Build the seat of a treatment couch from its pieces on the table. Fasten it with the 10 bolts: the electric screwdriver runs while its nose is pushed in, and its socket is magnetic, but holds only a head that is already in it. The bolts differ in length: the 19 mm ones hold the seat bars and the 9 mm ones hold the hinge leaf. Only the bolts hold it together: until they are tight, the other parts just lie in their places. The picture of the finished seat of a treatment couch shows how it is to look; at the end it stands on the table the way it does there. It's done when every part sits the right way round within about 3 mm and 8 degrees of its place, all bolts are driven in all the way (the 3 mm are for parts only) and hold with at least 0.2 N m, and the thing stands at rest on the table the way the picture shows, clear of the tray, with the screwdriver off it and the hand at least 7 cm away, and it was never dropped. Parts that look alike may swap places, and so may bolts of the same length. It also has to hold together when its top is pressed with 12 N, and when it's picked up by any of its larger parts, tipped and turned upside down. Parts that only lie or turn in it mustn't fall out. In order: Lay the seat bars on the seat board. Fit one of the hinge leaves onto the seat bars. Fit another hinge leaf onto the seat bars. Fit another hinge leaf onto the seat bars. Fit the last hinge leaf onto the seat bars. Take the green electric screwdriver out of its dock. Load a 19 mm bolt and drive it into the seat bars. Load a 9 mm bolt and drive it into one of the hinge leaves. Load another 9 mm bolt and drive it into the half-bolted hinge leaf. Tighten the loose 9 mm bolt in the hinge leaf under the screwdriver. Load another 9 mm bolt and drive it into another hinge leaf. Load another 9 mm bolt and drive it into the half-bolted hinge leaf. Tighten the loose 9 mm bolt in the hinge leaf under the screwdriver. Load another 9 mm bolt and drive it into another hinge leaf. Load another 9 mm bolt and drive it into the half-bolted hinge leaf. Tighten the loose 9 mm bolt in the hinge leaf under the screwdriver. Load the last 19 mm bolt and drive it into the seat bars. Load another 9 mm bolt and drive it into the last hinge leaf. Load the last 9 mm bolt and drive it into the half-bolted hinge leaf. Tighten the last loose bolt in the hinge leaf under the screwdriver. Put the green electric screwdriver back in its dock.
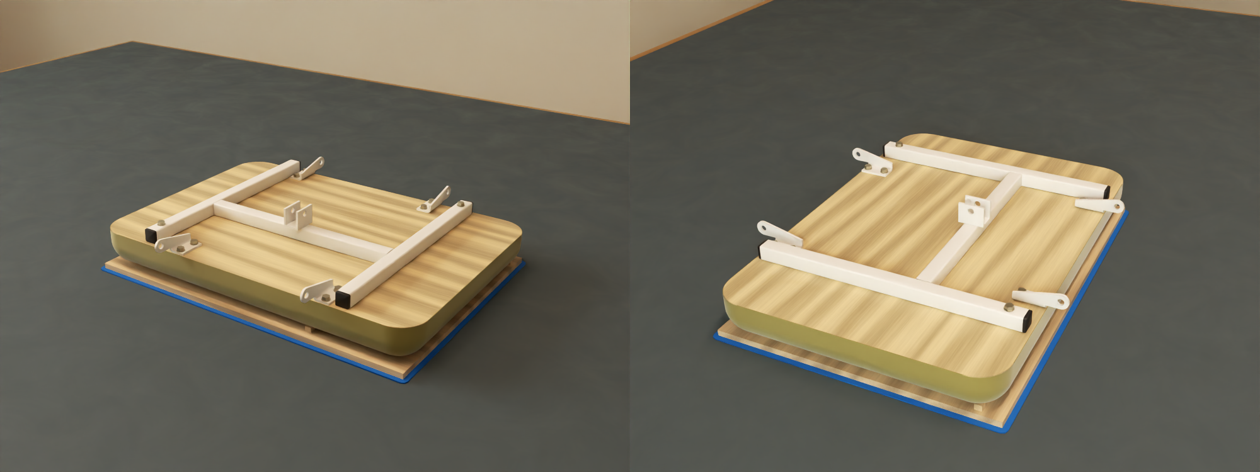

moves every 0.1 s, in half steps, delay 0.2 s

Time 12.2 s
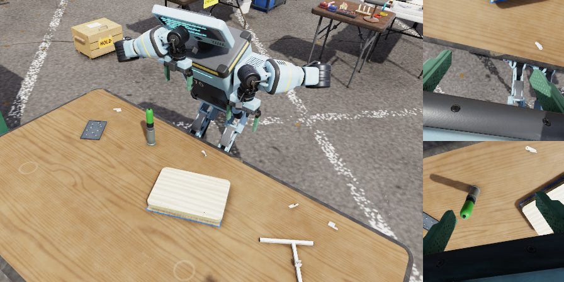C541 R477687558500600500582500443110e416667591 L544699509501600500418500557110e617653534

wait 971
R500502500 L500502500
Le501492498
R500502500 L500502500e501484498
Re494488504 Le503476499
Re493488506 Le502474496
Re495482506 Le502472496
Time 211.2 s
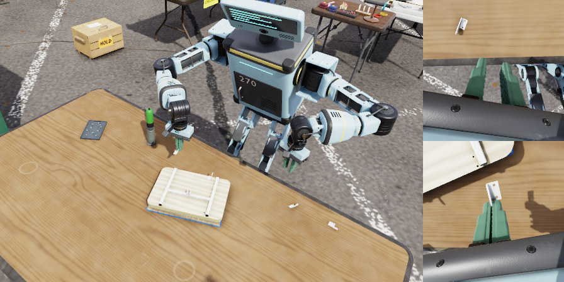C541 R483744513500600501406500533001e459687587 L596733483500600501435500576020e671671494

R509544489497492501500
R503528497
R502514501
R500504500500500500500
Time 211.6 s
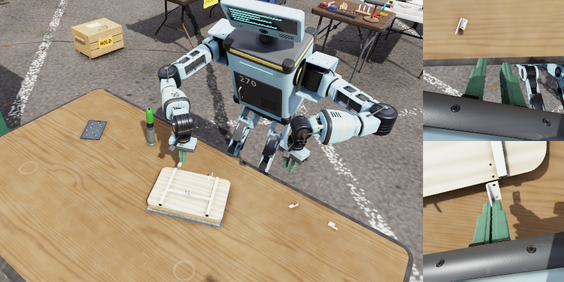C541 R486756509500600500402500522001e465693583 L596733483500600501435500576020e671671494

hold
R500500500
hold
hold
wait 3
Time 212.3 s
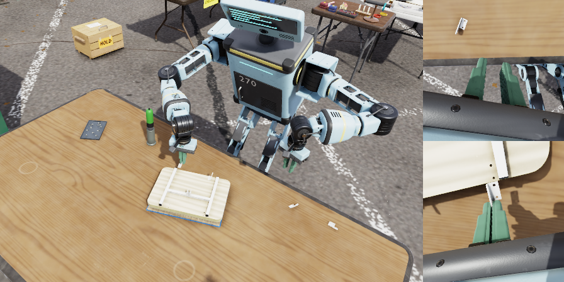C541 R486757510500600500402500522001e465694583 L596733483500600501435500576020e671671494

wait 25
R498502495
R496504489
R497506483503500499500
R495510482
R496512485502500501500
R498514490
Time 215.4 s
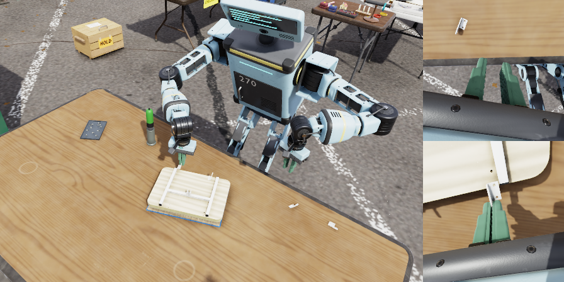C541 R485758507500600501402500522001e468695580 L596733483500600501435500576020e671671494

R500514496
R498510499
R500506500
hold
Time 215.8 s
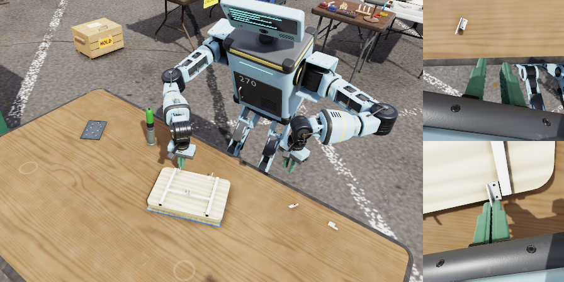C541 R485761505500600502402500522001e470696579 L596733483500600501435500576020e671671494

R500502500
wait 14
R501500498
R500498496e502492495
hold
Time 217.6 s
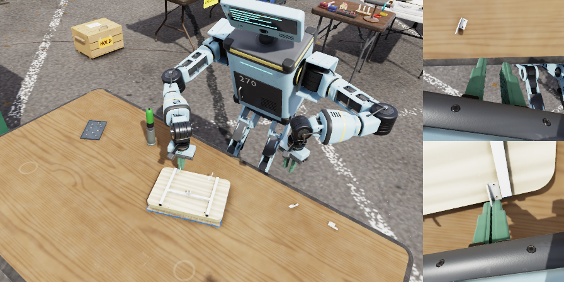C541 R485762505500600501402499522001e470696579 L596733483500600501435500576020e671671494

R501500498
hold
hold
hold
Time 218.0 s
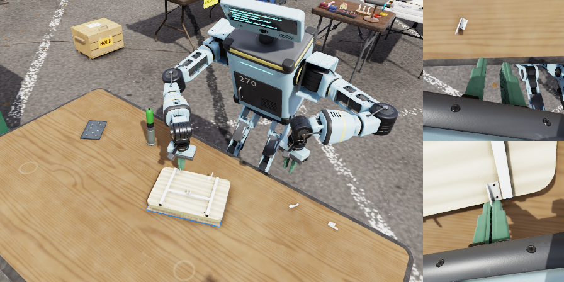C541 R485762504500600502402499522001e470695578 L596733483500600501435500576020e671671494

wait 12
R500500500500500500514
R500500500500500500508
hold
hold
hold
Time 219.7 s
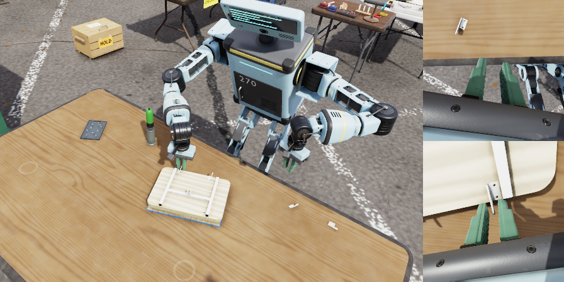C541 R485762504500600502402499522007e470695578 L596733483500600501435500576020e671671494

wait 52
R501494498 L506504496500492500500
R501486498 L515510491500484500503
R500476504500506500500 L528514482500468500500
R500470511500514500505 L539518471500452500497
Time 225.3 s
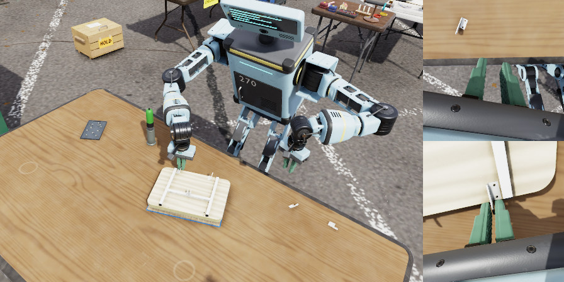C541 R485761504500600502402500522007e470694578 L596734483500600501432500574020e673671494

R497464521500530500500 L550522461500440500500
R494464532500546500506 L559526452500430500500
R493472545500560500500 L560528448500426500500
R493482554500572500504e463498545 L560528448500426500500
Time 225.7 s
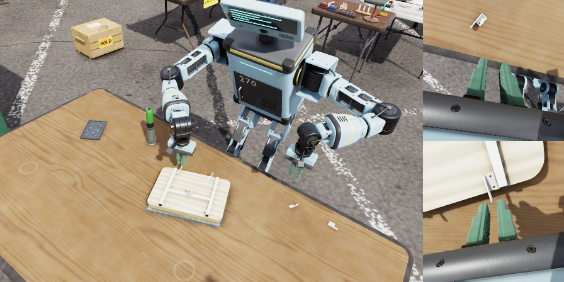C541 R485755507500600501406499533012e467693580 L604737477500600501413500548018e678672498

R496484557502578501500 L559530447500426500500
R501482557502578501500 L559530447499426497500
R501486557500578500500 L560532448499426497500
R495488559500580500500 L563532452500426500500
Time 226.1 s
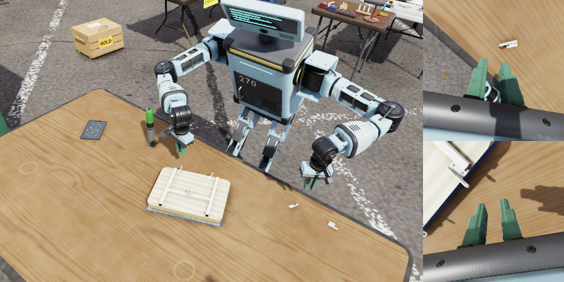C541 R484749519500600501441499581019e457692593 L619745464500600501401500486018e684674503

R494488558502580501500 L565530452499426502500
R496484557502580501500e477498547 L563528452498428499500
R498482558500578500500 L553530456498438499500
R495482559500578500500 L539534461500450500500
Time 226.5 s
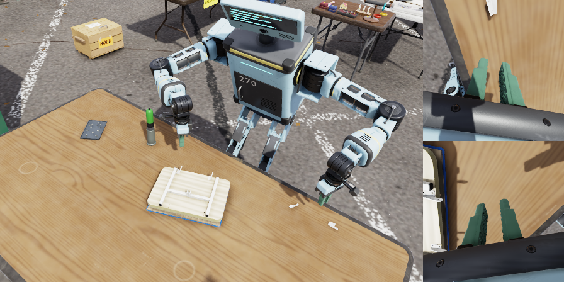C541 R483746531500600501489499599019e453694601 L631751455500600501420501440018e686675505

R494484557502580501500 L525534474500466500500
R496484553500580500500 L514532489498482499500
R499486556500578500500 L508524497498492499500
R500486559500578500500 L502516501e495496496
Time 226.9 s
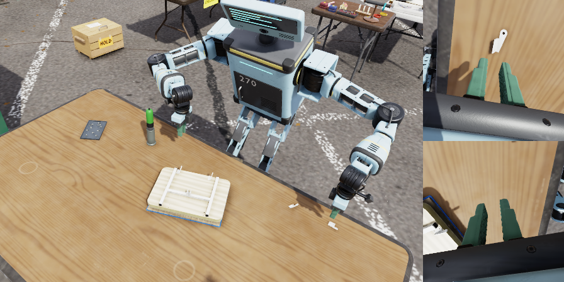C541 R482742543500600501548500588019e448694612 L641758447500600501449501414018e684676504

R501486557501580498500
R497486556501580498500
R495486555502578501500e490490548
R496482553500578500500
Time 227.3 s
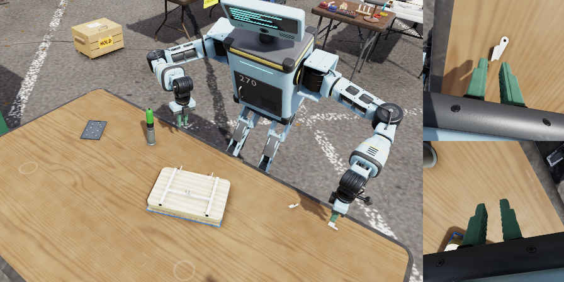C541 R482739558500600500592500538019e445694626 L642762446500600501452501412018e684676503

R497484551500570500500
R497488547500560500500
R497492531501544498500
R496494518501528498500
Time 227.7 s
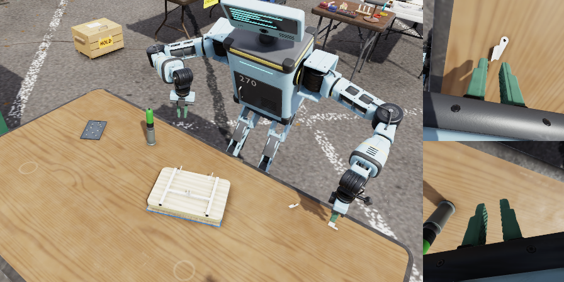C541 R481735569500600500599500484019e444691637 L642762446500600500452500412018e684676503

R499496508
R499498502500504500500
R500500500
hold
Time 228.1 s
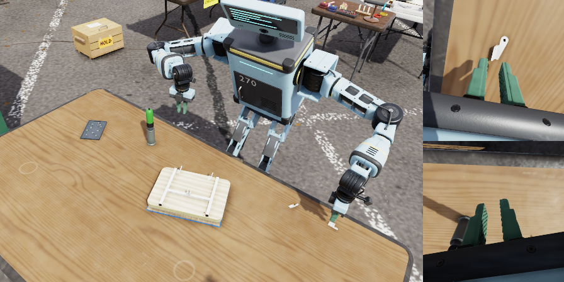C541 R480734573500600500594500466019e443691640 L642762446500600500452500412018e684676503

hold
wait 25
L500502500500500500503
L501508498
L501514498500498500493
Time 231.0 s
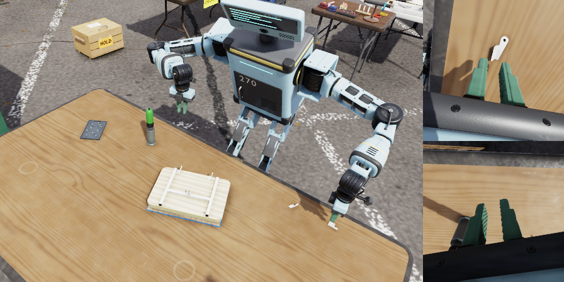C541 R480734573500600500594500466019e444691640 L642762446500600500452500412021e684676503

L503522497
L505528498
L504528500
L502524501
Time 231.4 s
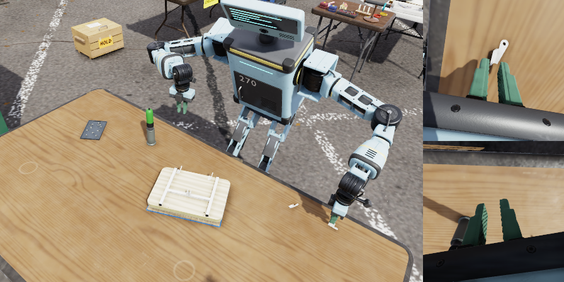C541 R480734573500600500594500466019e443691640 L642766446500600501453501412014e682678502

L500516500
L499510502
L499504502500500500503
L500500500500500500503
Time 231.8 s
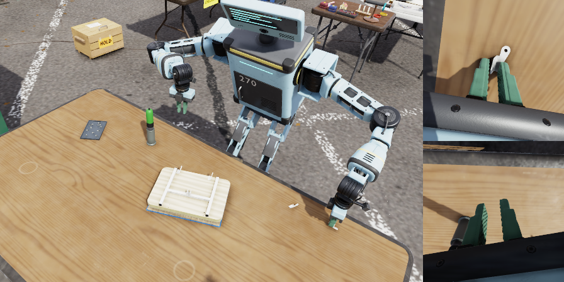C541 R480734573500600500594500466019e444691640 L642770446500600501453501412014e681679501

L500500500500500500483
hold
hold
hold
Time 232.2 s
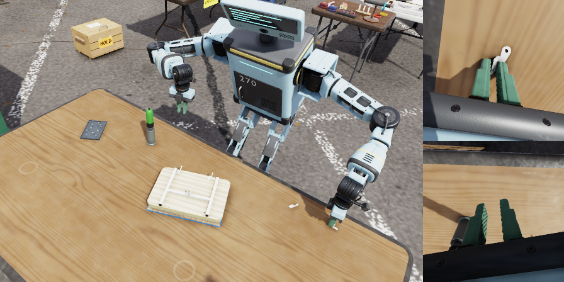C541 R480734573500600500594500466019e444691640 L642770446500600501453501412004e681679501

hold
hold
hold
hold
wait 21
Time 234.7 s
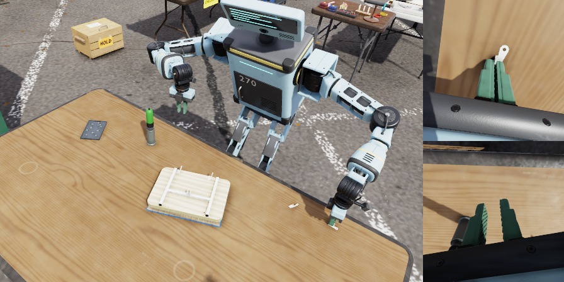C541 R480734573500600500594500466019e444691640 L642770446500600500453501412002e681679501

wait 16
R502500495501500498500 L500496500
R505498489502500496500 L500490500
R509496480502500495500 L494476504501502503500
R513496471502502490500 L484462511503504503500
R520496461504502486500 L466454522506510507500
R524494456505502485503 L446452537508514512500
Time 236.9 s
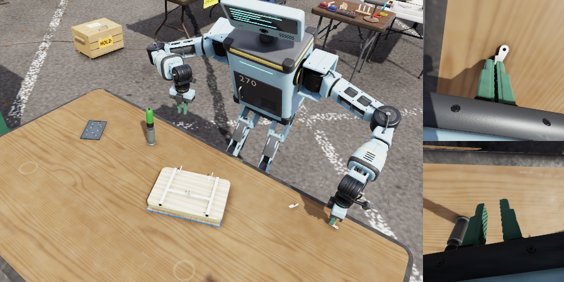C541 R481734570503600501594498466019e444691637 L642768447500600501452501412002e682678502

R526494452504504482500 L430456548509518515500
R526494451504504482496e507504450 L419462554510522517500
R526494451506502483500 L411470557511524520500e493494492
R525494448506502483500 L406476559510526522500
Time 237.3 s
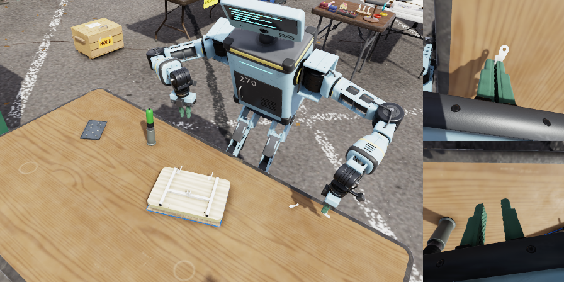C541 R487732560517598505592486463022e445694624 L629757455490599507442500419002e684676503

R525494448504504482500 L404484558509526524500
R523494449504504482500 L408496560509524524500
R523492449506502483500 L407498561508524526500
R525492448506502483500 L403494560506524525500e470504478
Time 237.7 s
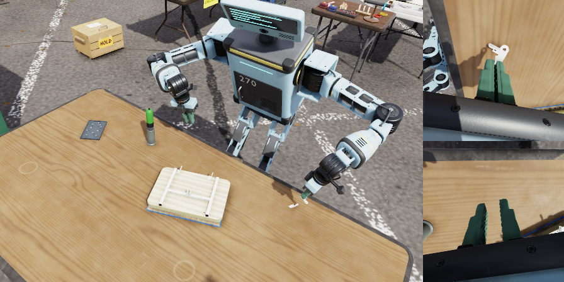C541 R493731548530595508588476460018e449696612 L608752468476596517427494431002e681676500

R524492447506504483500 L407492557506524525500
R521492448504504482500 L407490555504524526500
R522492451504502482500 L409490556503522528500
R526492452505502485500 L410482559503520528500
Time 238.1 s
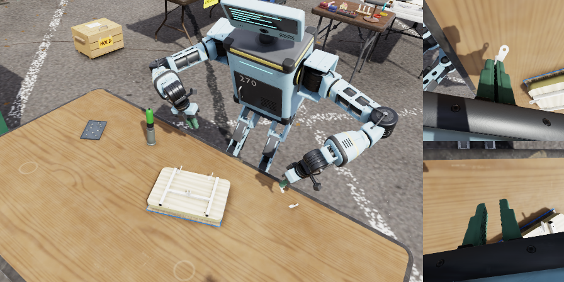C541 R498729537543590512584466457018e454697601 L587751481463589527418483445002e673678495

R526492451505502485500 L412478559501520527500e463508479
R525494448506504483500 L413474557500520529500
R525496450506504483500 L415476558500520529500
R527494455505502485500 L414482560500518529500
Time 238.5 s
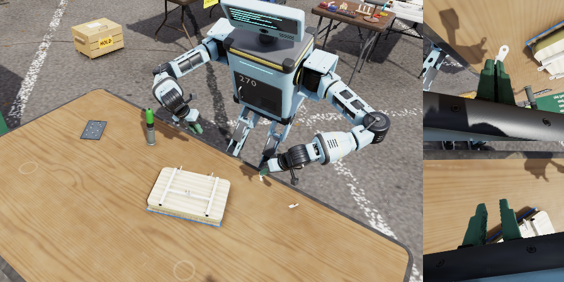C541 R504727526554583515578457454018e460698590 L567747494451580535416466459002e665681491

R526500466503502488500 L410482559500518529500
R521504477501502492500 L409478558498516530500e439520484
R518510488 L408476560498516530500
R517516497501500498500 L410474559498516530500
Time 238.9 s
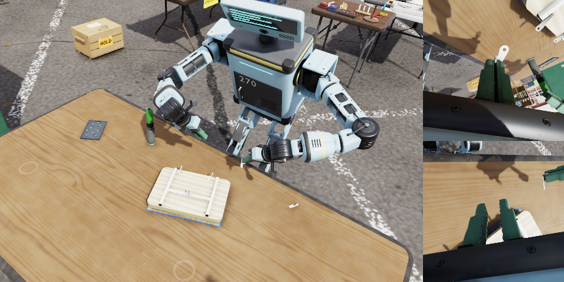C541 R509727517563576516572451451018e467698583 L548742506440568543420448471002e653686487

R516520503 L419478554497512527500
R514516502 L429480547498510525500e445522495
R510512502 L447486535497508521500
R505506502 L468492523499504513500
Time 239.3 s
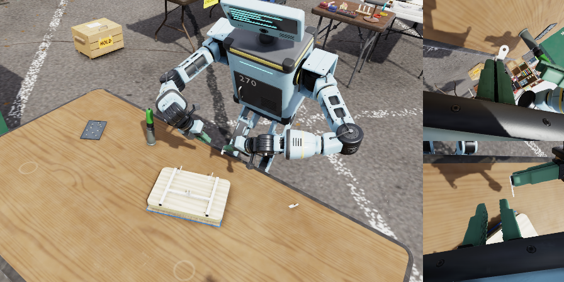C541 R513730516564575517571450451018e468700583 L530738517433557547429433480002e643691485

R504502502 L486494511499502506500
L497498503
hold
hold
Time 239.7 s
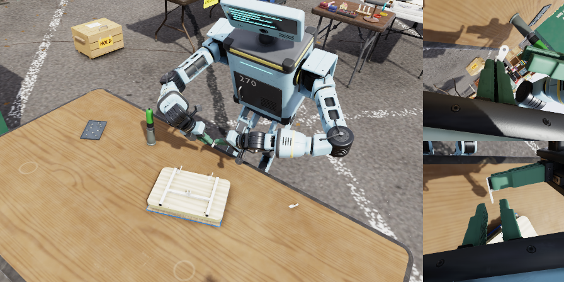C541 R514731517564575517571450451018e468701583 L522735523429550550436425484002e636694485

hold
hold
L500500500
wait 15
R500502500500500500497
R502508501501500498500
R508514501501500498496
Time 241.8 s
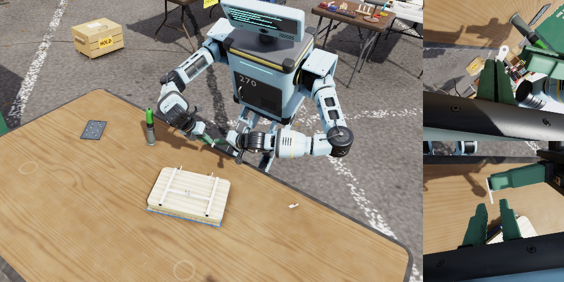C541 R514732517564575517571450451015e468701583 L522736523429550550435425483002e636694485

R514520502501500498500
R518524504501500498500
R517522506
R514516504
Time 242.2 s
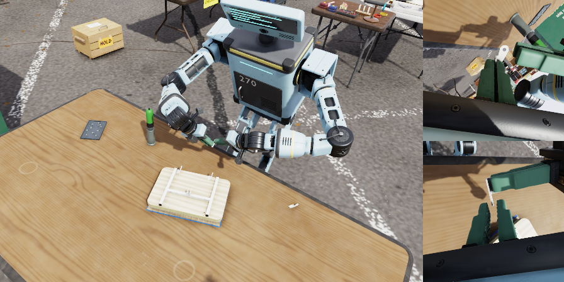C541 R516735517565574517571449451011e469703583 L522736523429550550435425483002e636694485

R510510502
R505506502
hold
hold
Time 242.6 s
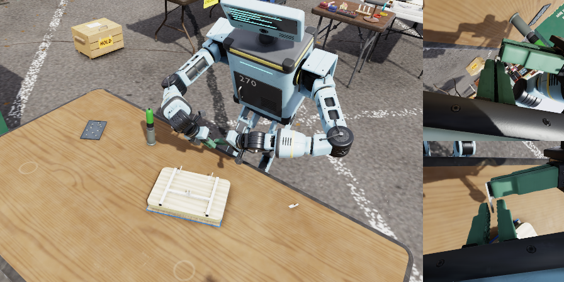C541 R519738518565574517570449451011e470706584 L522736523429550550435425483002e636694485

R498500499500500500489
hold
hold
hold
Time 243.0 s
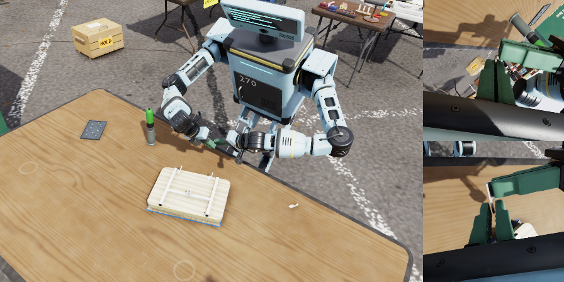C541 R519739518565574517570449450001e470706584 L522736523429550550435425483002e636694485

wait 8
L500500500500500500514
L500500500500500500508
hold
hold
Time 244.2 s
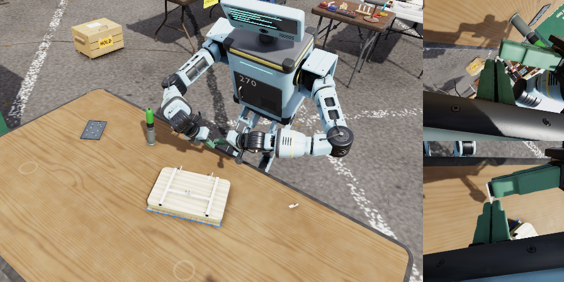C541 R519738518565574517571449450001e470706584 L522736523429550550435426483009e636694485

hold
hold
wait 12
R497502503 L503498497
R489504506 L510492493
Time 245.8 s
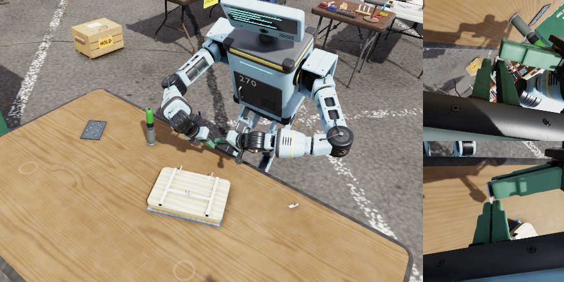C541 R519738518565574517570449450001e470706584 L522736523429550550435425483010e636694485

R473506506498500504500e487490510 L520484489
R458506501496498509500 L530478483498500499505
R439500495493496515500 L543478473495504498500
R421496491491494520500 L557486466487506494500
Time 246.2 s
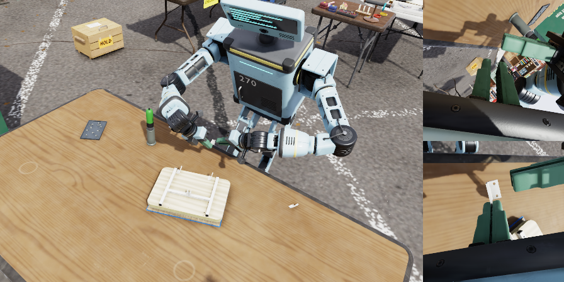C541 R513739518563576516572451452001e468704586 L526732520429551549435425484015e641692485

R410494486489492526500 L568492460476510489500
R407496483487490529500 L579500456467516485506
R402500478487490529500 L586504455460520482500e546454505
R398502474487492529500 L591508453457524479500
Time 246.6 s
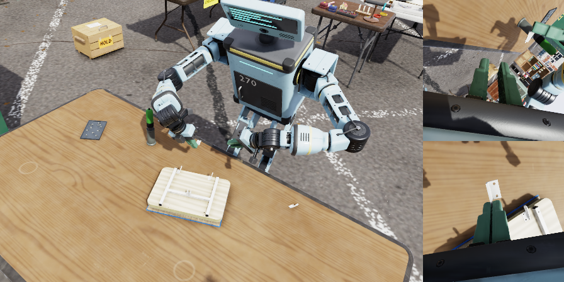C541 R497739516550586514581459459001e465699586 L539730513435561546431428498020e649687486

R394504477489490530500 L595508450457526474500
R393502479488490532500 L594506448458528472500
R398504478490490533500e499466493 L595508448460530471500e532468512
R401504477491490531500 L597508449462530472500
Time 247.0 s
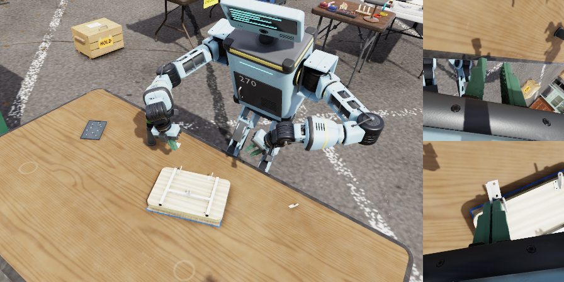C541 R474739511529595508592475468001e463692584 L559731503455583533423445532021e660679488

R411500478490490528500 L597508449463532470500
R425500482491492525500 L594512452466532467500
R447498487494496517500 L583508456470530469500
R469498491498498510500 L573504460475526472500
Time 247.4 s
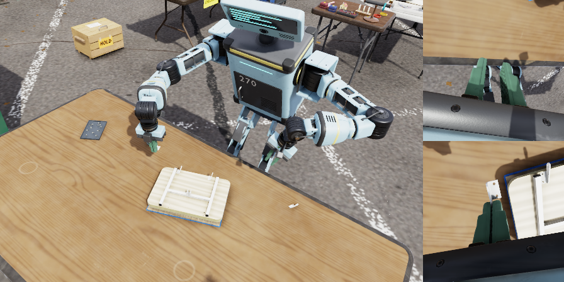C541 R452739506505600501597495477001e464685581 L583733491483598513426479564021e668673492

R487498494499498506500 L555500470483518479500
L534500482490512487500
L517500492495506491500
hold
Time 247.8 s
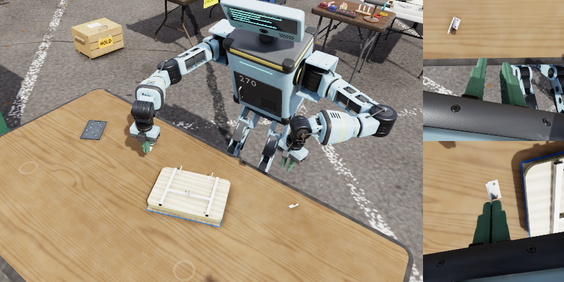C541 R448739505500600501598500479001e465684580 L595734484499600501435499576021e672672494

hold
hold
R500500500
hold
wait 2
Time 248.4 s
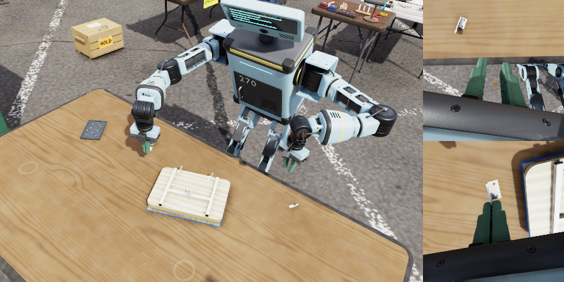C541 R448739505500600501598500479001e465684580 L596734484501600500435500576021e671672494

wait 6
B501501500
B501504500
B502509500
B503512500
B504515500
B505519500
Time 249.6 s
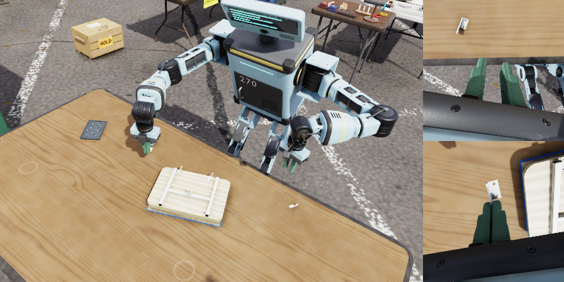C541 R449739503500600501598500479001e467684577 L597734482501600500435501576021e673672491

B506522500
B507524500
L501502498 B507527501
B508530501
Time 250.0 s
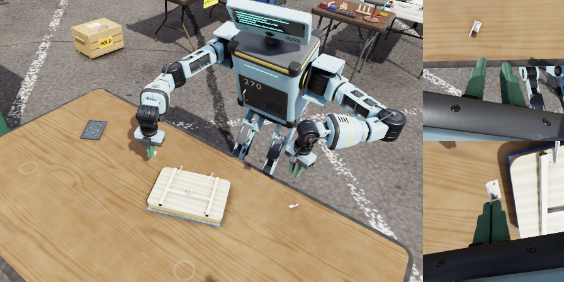C541 R454739497500600501598500479001e472684572 L602734476501600500435501576021e678672486

B508532500
B509533500
B509535500
B510536500
